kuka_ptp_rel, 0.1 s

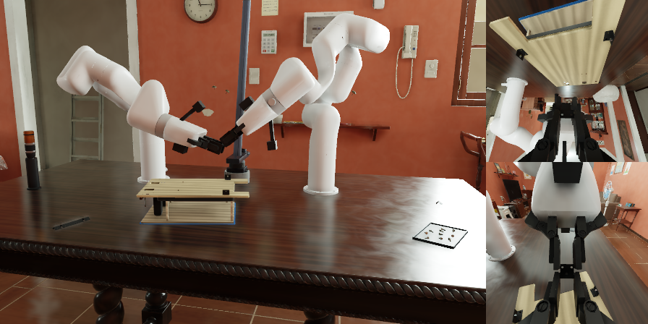R joints 123 -55 -82 144 77 7 -142, 396 30 205, 4 95 -32, 100 -4 2, 19. L joints 64 -25 -42 148 48 41 77, 397 77 233, 0 -77 -64, 100 0 0, 19. Camera 1505 368 386, -96 -22 -19, -22 97 1

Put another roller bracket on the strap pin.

R: GRIP(11.1)
L: PTP_REL {A1 -0.12, A2 0.31, A3 0.16, A4 -0.34, A5 -0.47, A6 0.33, A7 0.53}
L: GRIP(34.2)
